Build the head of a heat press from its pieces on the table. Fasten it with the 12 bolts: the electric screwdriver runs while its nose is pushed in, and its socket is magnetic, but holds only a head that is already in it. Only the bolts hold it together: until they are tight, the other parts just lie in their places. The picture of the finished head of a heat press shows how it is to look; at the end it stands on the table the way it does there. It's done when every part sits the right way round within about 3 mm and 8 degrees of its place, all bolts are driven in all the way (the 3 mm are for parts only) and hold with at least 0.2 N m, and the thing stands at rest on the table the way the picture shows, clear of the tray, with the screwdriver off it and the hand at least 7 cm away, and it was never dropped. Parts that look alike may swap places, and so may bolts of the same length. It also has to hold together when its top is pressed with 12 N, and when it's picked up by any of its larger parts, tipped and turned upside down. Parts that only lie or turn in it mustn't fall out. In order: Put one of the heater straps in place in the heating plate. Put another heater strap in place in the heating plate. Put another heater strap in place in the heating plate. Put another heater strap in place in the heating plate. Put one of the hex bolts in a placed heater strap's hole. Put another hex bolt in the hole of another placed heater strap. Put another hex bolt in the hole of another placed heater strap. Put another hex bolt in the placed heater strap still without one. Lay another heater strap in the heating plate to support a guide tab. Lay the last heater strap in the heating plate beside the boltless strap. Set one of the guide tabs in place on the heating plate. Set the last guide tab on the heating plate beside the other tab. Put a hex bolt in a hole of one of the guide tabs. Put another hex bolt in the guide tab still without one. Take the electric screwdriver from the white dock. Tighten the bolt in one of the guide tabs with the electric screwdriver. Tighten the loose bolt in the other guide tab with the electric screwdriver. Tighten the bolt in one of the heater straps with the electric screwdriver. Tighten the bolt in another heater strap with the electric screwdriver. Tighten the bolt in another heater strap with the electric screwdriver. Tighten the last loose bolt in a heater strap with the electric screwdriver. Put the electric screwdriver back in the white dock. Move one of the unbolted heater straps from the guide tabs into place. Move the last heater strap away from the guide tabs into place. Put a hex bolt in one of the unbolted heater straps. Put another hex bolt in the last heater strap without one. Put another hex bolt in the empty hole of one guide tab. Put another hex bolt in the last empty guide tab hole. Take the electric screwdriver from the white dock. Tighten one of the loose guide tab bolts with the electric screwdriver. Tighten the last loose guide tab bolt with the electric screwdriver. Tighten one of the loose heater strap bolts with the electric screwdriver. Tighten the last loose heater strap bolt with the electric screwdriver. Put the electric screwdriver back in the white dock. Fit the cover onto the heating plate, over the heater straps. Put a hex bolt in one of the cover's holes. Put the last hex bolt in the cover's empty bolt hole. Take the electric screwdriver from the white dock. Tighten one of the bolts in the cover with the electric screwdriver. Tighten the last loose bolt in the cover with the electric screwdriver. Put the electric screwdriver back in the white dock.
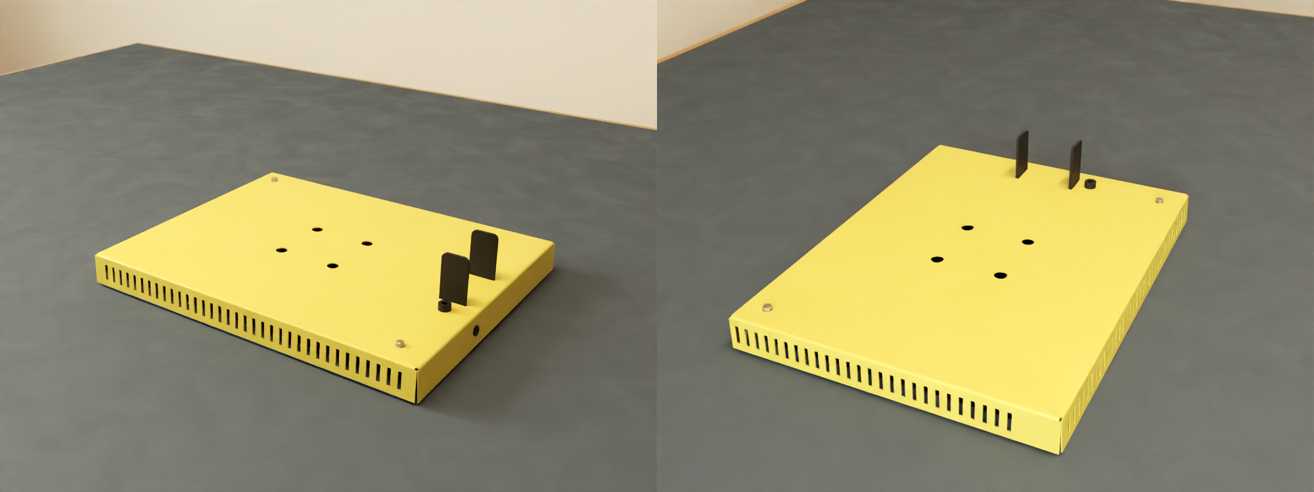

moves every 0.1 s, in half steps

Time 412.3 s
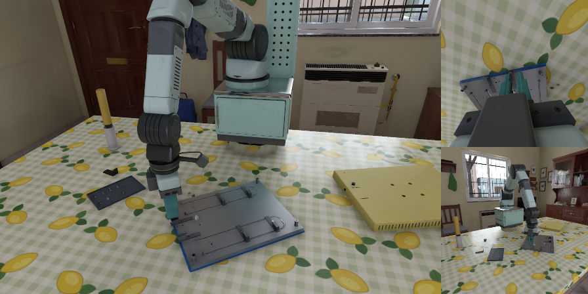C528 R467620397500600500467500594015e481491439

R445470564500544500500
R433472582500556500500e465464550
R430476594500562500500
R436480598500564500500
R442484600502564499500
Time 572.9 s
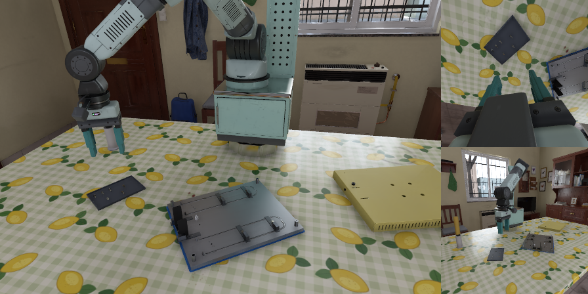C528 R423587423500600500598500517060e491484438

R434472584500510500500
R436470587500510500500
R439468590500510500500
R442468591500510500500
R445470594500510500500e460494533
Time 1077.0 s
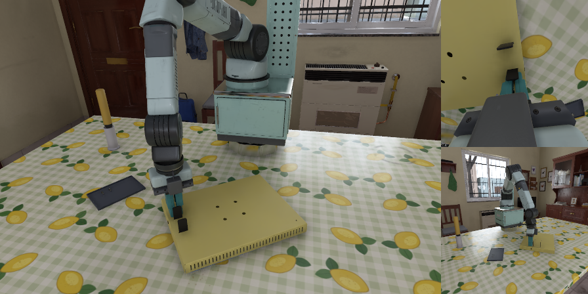C528 R469621399500600500407500462009e474493442

R500500500500500500515
R500500500500500500507
R500498500
hold
hold
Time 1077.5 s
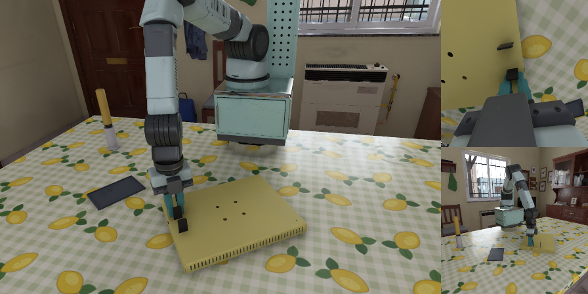C528 R469621399500600500407500462016e474493442

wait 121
R500496500
R500492500
R500480500
R500470500
R500458500
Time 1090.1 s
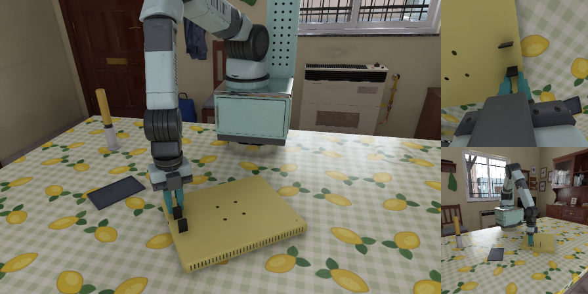C528 R469617399500600500407500462016e475490444

R501450502
R495444502
R486438502502498499510
R469438509503496501500
R451438517502494504500
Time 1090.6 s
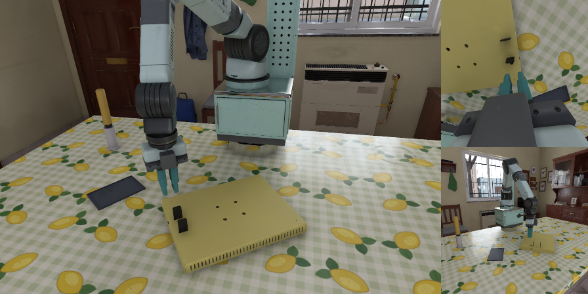C528 R466603400500600500408500461022e475481451

R433448527502492504500e475474548
R419460534504490505500
R411478541504488505500
R415494544504488505500
R415508551506488504500
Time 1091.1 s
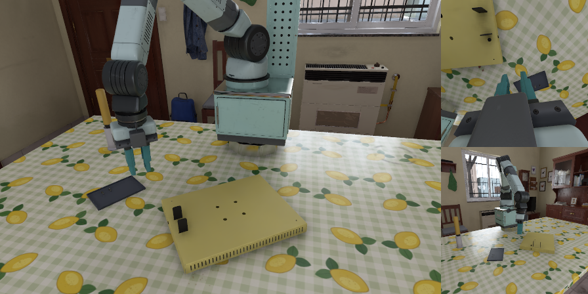C528 R446594409496600503412497453026e468477462

R416516552506488504500
R419524553506488504500
R420532557506488504500
R420546562506488504500
R421560563505490502500
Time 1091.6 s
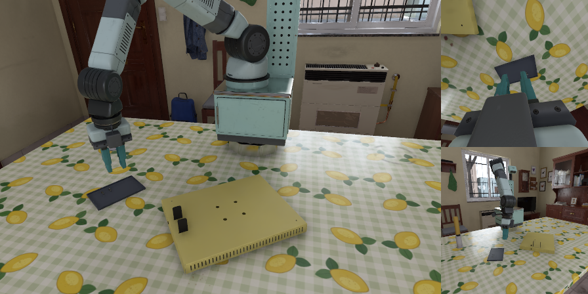C528 R428600422493599507417498444026e458483468

R422574565507490501500
R435582561507490501500e451564517
R452576550505492502500
R469562533503496501500
R485542515501498502500
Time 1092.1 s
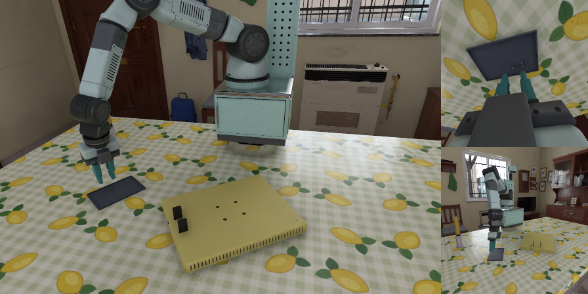C528 R411619437491599512422500438026e447498471

R494528507
R500514500
R501508497
hold
hold
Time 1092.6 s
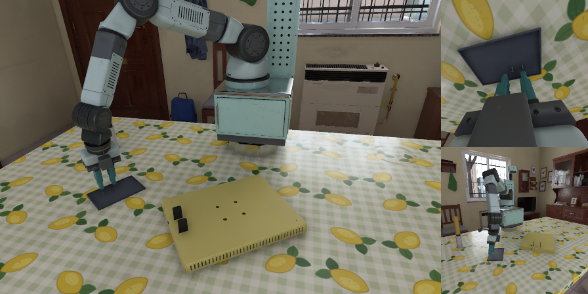C528 R410624438490599512422500437026e446501470

hold
R500500500
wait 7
R500500500500500500488
R500502500500498500500
R501504502
R501508502500498500500
R499512503500498500500
